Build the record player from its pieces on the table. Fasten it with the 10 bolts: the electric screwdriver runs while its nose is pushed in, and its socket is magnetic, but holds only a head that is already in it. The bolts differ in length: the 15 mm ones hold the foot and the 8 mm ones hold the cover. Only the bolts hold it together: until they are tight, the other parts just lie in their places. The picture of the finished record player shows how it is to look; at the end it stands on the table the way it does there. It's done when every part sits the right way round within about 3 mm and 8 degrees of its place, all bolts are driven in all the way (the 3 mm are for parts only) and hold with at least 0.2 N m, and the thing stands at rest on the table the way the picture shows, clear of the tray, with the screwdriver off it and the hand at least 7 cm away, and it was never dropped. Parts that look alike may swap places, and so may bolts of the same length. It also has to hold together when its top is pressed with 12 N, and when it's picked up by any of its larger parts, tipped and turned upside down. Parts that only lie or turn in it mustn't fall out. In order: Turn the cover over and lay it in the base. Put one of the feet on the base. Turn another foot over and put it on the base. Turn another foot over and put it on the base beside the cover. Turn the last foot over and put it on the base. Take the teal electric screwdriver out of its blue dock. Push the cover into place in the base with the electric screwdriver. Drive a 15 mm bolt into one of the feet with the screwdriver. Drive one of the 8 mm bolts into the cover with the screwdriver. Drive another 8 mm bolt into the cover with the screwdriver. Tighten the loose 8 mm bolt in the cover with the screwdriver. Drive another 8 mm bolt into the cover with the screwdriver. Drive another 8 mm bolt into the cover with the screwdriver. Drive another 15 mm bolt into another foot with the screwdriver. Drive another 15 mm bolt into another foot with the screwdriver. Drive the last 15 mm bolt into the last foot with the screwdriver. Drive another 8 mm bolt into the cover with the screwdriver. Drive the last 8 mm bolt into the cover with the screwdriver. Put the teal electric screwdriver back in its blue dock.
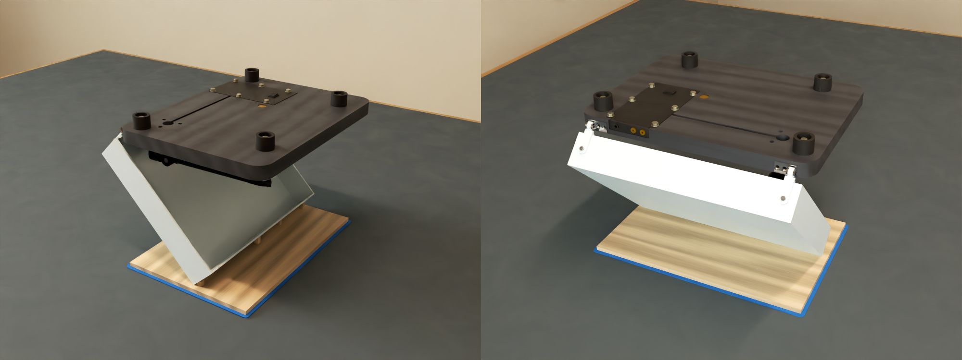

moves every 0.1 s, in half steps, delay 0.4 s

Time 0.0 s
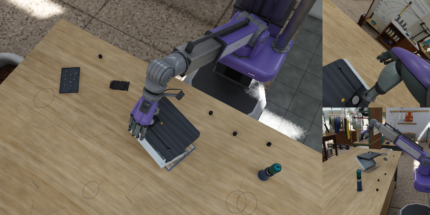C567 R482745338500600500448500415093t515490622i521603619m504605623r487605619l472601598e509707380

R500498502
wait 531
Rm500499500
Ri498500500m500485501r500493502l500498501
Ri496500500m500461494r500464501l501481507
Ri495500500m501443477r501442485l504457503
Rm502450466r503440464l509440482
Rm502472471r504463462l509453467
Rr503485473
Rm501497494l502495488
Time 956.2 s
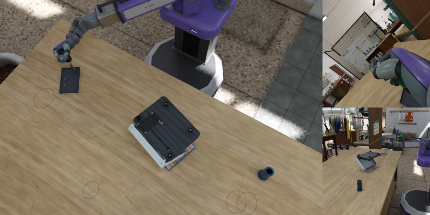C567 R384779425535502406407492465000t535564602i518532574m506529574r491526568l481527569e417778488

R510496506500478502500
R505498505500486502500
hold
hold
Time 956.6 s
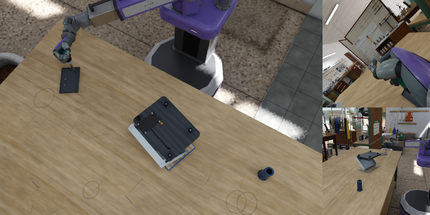C567 R387778427557503418418492443000t535564602i518532574m506529574r491526568l481527569e406778490

R502496500r500501496
hold
hold
hold
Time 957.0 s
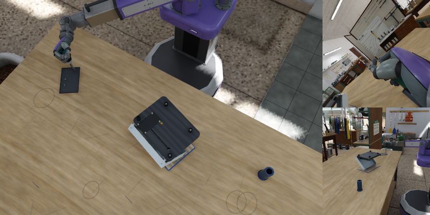C567 R388778428563503423423492437000t535564602i518532574m506529574r492526568l481527569e402778490

hold
hold
Rr500500495
hold
hold
Rr500500496
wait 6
Rl501500484
hold
hold
hold
hold
hold
Rl502500484
hold
R502500500
R502508500
R501512498
R502510500
R502506500
R502504500
R500502500502504501500
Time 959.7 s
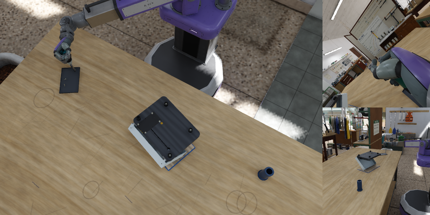C567 R388780427563503423423491437000t535564602i518532574m506529574r492526568l481527569e402779489

R498500499502510500500
R495500497500518500500
R490500494500526500500
R488500495500532500500r499499496
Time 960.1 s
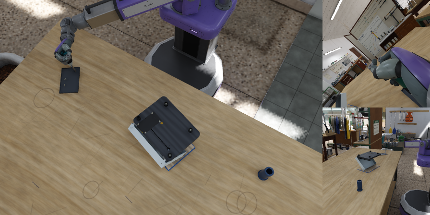C567 R388781427563503423423491437000t535564602i518532574m506529574r492526568l481528569e402780489

R489500497500536500500
R489498497500536500500
R489498497500536500500
R487498497500536498500r500500496
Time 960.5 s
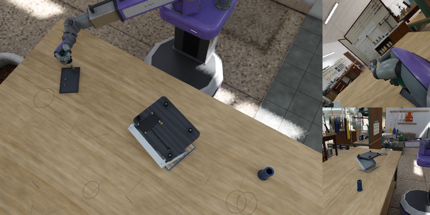C567 R386781426552504415415492448000t535564602i518532574m506529574r492526568l481528569e406780489

R485498500500538498500
R485498500500538500500
R486500502500538500500
R488500503500536500500
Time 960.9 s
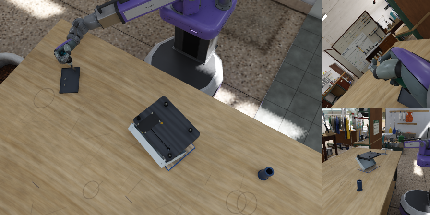C567 R383781425530504405405492470000t535564602i518532574m506529574r491526568l481527569e416780488

R488498503500536500500r500501496
R486498503500534500500
R490498501500526500500
R495498503500518500500
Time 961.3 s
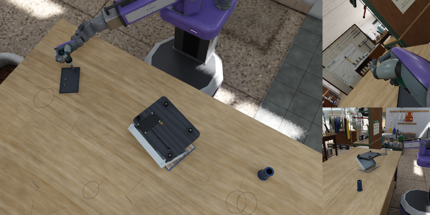C567 R379781425505504400400492494000t535564602i518532574m506529574r492526568l481527569e425779485

R501498506
R506498509
R508498508
R509498510
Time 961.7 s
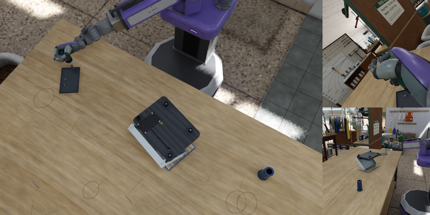C567 R376781425485504401401491514000t535564602i518532574m506529574r492526568l481528569e432779481

R509498510r499500496
R508498508
R505496505
Rl501500484
